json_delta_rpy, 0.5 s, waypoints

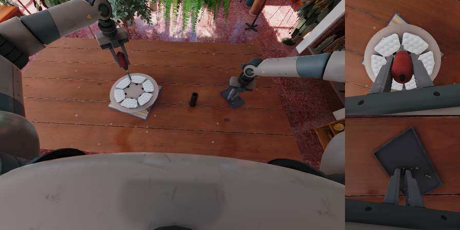R 593 -363 17, 0 0 -100, -17 -99 0, 11. L 662 300 213, 0 0 -100, 49 -87 0, 36. Base. Camera 119 3 709, 43 2 -90, 5 -100 0

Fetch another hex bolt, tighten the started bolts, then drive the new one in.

{"right": {"position": {"x": 2.3, "y": -2.0, "z": -2.2}, "rotation": {"roll": 0.0, "pitch": -0.1, "yaw": 0.0}, "grip": 0.05}, "left": {"position": {"x": -0.2, "y": 0.0, "z": -0.3}, "rotation": {"roll": 0.0, "pitch": 0.0, "yaw": 0.3}, "grip": 0.00}, "base": {"forward": 0.0, "left": -0.6, "turn_left": 0.0}}
